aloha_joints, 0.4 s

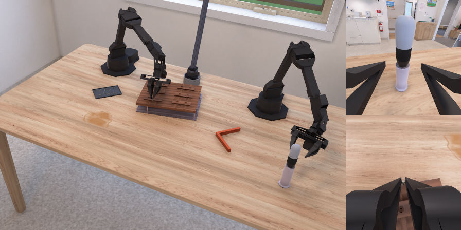R joints 59 24 84 -28 56 65, 393 -60 108, 49 6 -87, 12 -99 -1, 6. L joints -42 17 113 97 55 52, 524 667 143, 92 -27 -29, -28 -96 -1, 62. Camera 1721 614 1085, -74 -31 -59, -42 91 4
[-0.736, 0.301, 1.976, 1.699, 0.966, 0.900, 0.94, 1.038, 0.417, 1.467, -0.483, 0.982, 1.139, 0.09]

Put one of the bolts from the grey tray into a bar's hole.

[-0.736, 0.301, 1.976, 1.699, 0.966, 0.900, 0.94, 1.207, 0.489, 1.411, -0.680, 0.854, 1.141, 0.00]
